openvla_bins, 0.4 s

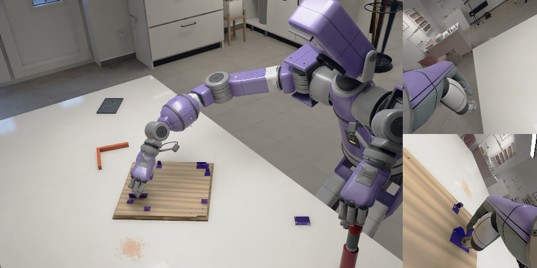R -215 203 1436, -30 83 48, -18 44 -88, 11, tips 15 26 125, 16 61 125, 7 44 74, -10 40 66. L 321 186 899, 6 84 55, 67 -44 60, 5, tips 15 -32 124, 15 -62 125, 7 -44 74, -10 -41 66. Base. Camera 983, -6 -84 -55

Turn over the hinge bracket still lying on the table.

126 110 115 128 128 128 14 127 133 128 128 128 128 128 128 128 128 128 128 128 128 128 128 128 128 14 128 128 128 128 128 128 128 128 128 128 128 128 128 128 128
